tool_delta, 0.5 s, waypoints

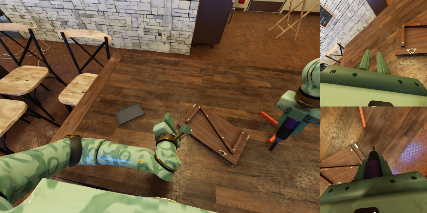R 435 403 218, 16 97 -17, 56 -23 -79, 33. L 38 468 295, 12 36 93, 57 74 -36, 20. Base. Camera 1393, 0 79 61, 100 0 0

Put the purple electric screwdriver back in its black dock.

R576571504511498500490 L500500500500500500500 B500500500
